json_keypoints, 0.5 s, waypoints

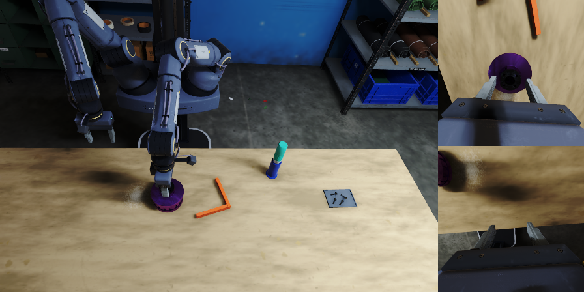R 434 -225 152, 1 0 -100, 0 -100 0, 68. L 602 15 106, -1 1 -100, 100 -9 -1, 64. Base. Camera 1146 89 987, -63 10 -77, 6 99 8
{"right": {"points": [433.0, -225.0, 271.8, 433.7, -180.6, 151.9, 433.7, -268.8, 151.7]}, "left": {"points": [602.6, 13.4, 226.3, 643.8, 11.5, 106.0, 560.0, 18.8, 106.6]}, "base": [0.0, 0.0, 0.000]}

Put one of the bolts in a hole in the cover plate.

{"right": {"points": [433.1, -225.0, 271.7, 433.9, -180.6, 151.8, 433.8, -268.8, 151.6]}, "left": {"points": [601.8, 12.9, 279.4, 643.0, 10.9, 159.1, 559.2, 18.1, 159.7]}}
